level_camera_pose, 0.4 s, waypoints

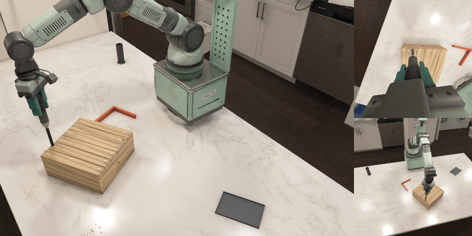R -458 639 860, 1 100 0, 16 0 99, 34. Camera 913, 0 62 78, 100 0 0
R385660465501600500516500599034

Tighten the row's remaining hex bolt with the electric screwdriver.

R385655464501600500516500599000
